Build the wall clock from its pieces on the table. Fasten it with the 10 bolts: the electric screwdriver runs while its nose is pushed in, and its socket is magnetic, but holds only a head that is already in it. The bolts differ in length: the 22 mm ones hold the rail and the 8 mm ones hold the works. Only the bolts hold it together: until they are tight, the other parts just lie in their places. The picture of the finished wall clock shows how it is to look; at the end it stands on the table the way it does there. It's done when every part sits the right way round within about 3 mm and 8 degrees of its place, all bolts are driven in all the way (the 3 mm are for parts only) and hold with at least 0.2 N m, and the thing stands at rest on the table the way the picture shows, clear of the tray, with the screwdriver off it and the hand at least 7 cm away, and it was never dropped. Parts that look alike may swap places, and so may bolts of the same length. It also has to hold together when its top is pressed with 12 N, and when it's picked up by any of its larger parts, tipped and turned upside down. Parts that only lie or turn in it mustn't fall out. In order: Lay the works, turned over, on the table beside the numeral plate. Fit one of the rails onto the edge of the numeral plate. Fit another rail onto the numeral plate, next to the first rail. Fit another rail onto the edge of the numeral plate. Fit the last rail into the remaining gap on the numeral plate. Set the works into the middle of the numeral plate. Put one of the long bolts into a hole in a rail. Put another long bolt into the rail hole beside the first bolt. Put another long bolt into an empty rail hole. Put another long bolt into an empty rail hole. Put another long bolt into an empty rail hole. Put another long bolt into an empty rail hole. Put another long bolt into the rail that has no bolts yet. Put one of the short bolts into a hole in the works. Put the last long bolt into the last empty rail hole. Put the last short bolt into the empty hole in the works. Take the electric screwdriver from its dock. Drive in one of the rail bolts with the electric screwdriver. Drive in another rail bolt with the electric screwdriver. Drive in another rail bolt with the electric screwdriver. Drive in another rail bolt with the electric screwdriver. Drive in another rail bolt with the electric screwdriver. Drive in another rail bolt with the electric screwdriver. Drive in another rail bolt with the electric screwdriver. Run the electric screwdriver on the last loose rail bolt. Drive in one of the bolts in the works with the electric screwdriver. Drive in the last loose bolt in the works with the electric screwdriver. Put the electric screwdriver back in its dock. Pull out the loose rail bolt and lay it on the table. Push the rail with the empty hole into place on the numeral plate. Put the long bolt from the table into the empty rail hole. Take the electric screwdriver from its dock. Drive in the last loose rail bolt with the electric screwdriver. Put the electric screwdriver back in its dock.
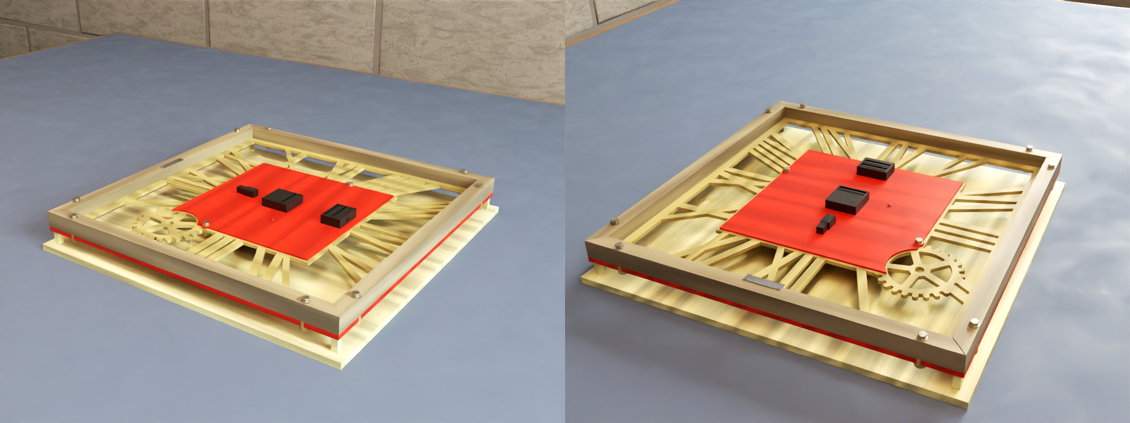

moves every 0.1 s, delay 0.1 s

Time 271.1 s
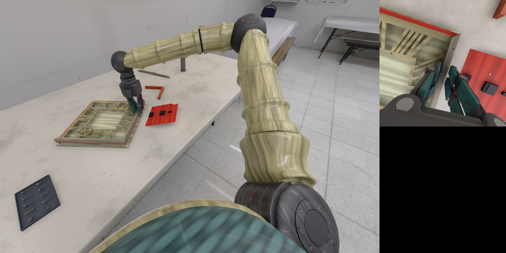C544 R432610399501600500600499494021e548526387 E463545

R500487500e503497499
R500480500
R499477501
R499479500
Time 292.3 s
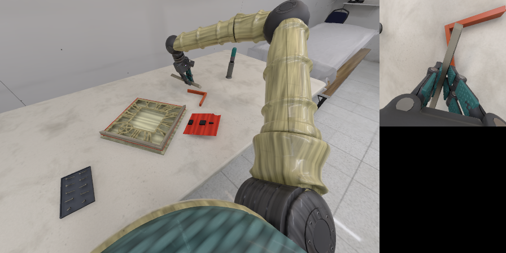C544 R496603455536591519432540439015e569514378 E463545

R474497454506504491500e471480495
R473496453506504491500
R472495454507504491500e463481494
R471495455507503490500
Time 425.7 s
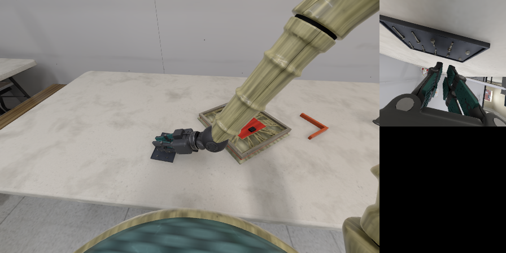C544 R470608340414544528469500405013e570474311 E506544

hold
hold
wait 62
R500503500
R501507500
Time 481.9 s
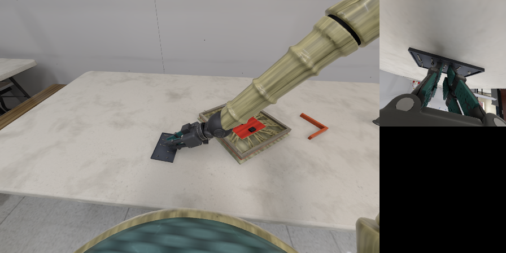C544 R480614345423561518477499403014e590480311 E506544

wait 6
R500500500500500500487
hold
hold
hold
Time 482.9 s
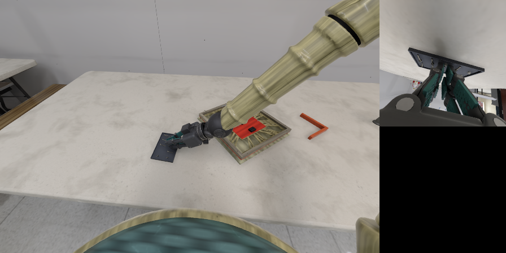C544 R481614345423561518477499403006e590480311 E506544

hold
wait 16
R500498500
R500489501
R501481502501500498500
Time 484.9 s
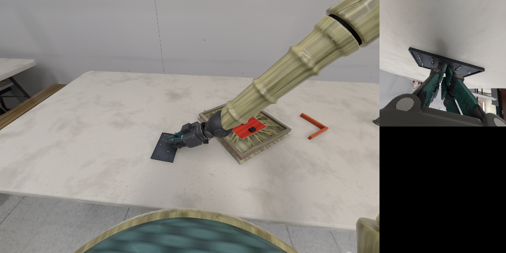C544 R481612345423561518477499403006e592479310 E506544

R504480506503498492500
R507483510505496486500
R510489514506496484500e546526502
R512495516506497484500e533525507
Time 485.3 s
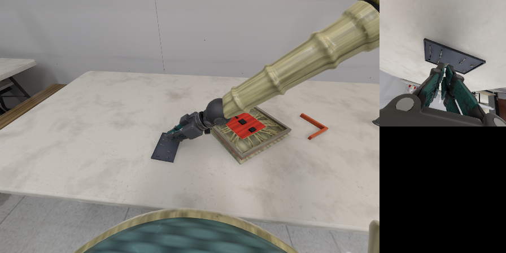C544 R484605349434573519482509402006e607484307 E506544

R509497514506496483500
R508496514506495482500
R509496513505495483500
R509497514504495483500e486494502
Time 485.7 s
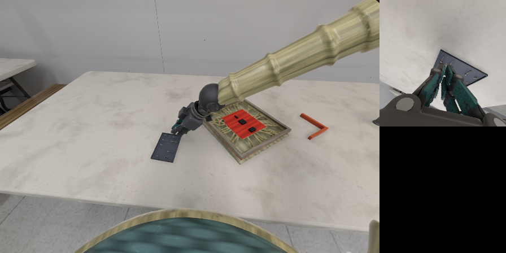C544 R488603355453585522492520402006e609487308 E506544

R509497514504494482500
R509496514503494482500
R510495514503494482500
R510496514503494482500
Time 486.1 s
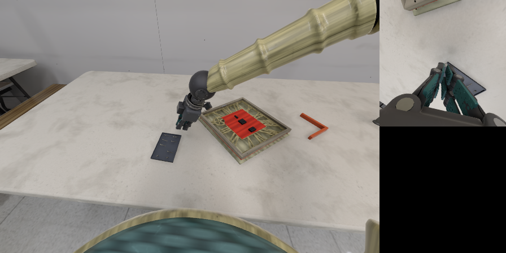C544 R493601361474594522507525403006e601483309 E506544

R510496515503494482500
R509496515502494482500e472490504
R509496515501494482500
R510497515501494482500
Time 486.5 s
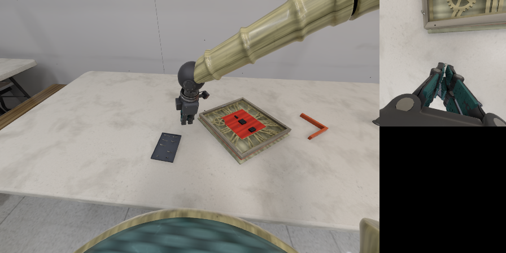C544 R497600368497597523522523405006e590479310 E506544

R510497514501494482500
R511496513501494482500
R510496515500494482500e469495503
R510497515500494482500
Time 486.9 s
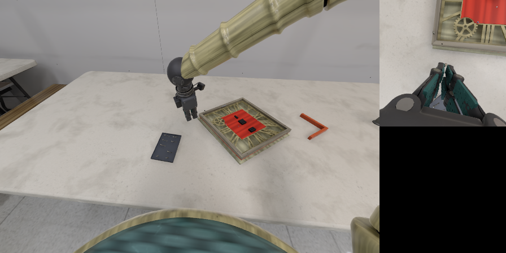C544 R502598374520595524536515408006e578476312 E506544

R510497514499495482500
R509497513499495482500
R508505512499495484500e469503508
R507514510499496487500
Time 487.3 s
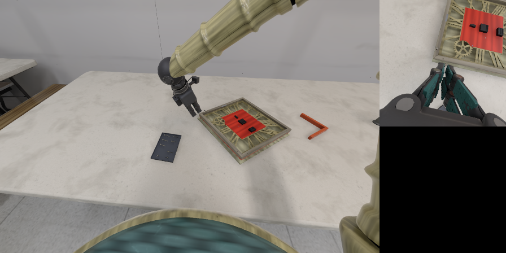C544 R507597380542588524546503411006e565476314 E506544

R505519507499497492500
R501517502
R499510500
R500504500
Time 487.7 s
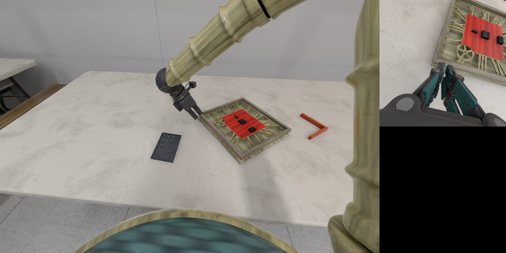C544 R508604381547585525548499412006e559478318 E506544

hold
hold
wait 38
R503501501
R507502504
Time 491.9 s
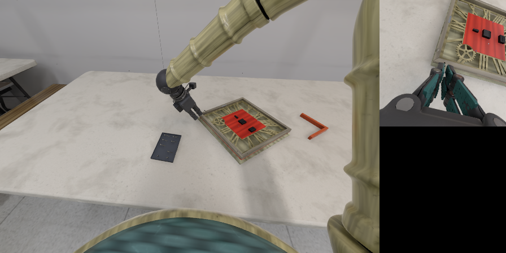C544 R508604381547585525548499412006e559479318 E506544

R507503505
R505504503
R503503501
hold
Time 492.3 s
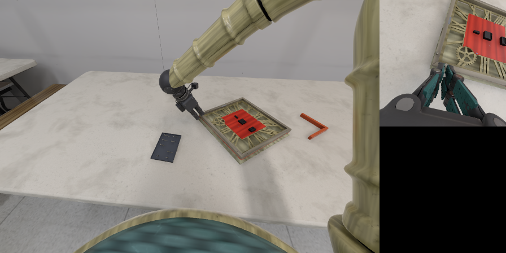C544 R510606383547585525548499412006e560479318 E506544

hold
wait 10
R499501499
hold
R500501500e502502503
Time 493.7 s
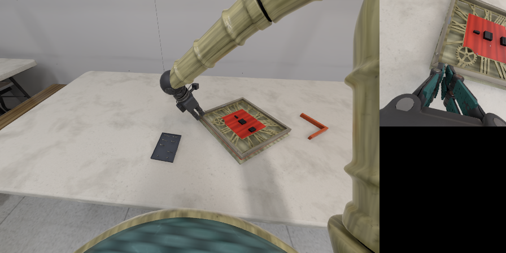C544 R510606383547585525548499412006e560479318 E506544

R501501500
hold
R500501500
hold
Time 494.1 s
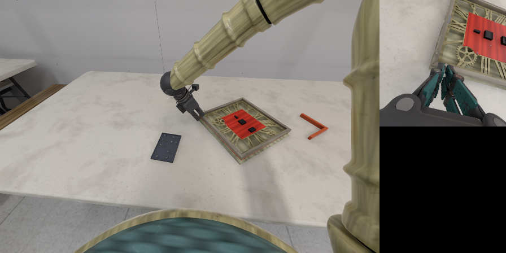C544 R511607383547585525548499412006e561480319 E506544

hold
R500500501
R500501500
hold
R500501500
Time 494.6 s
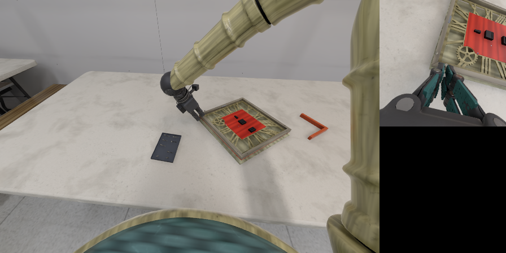C544 R511608383547585525548499412006e561480319 E506544

R499501500
hold
R500501500
R500502501
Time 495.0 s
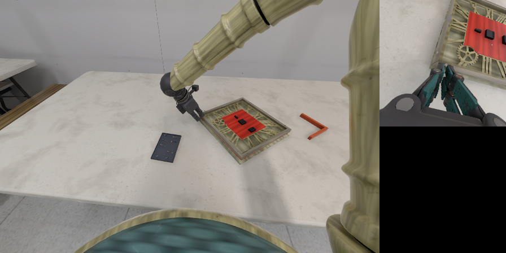C544 R511608383547585525548499412006e560481320 E506544

R500503501
R501503500
R501503500
R501503500
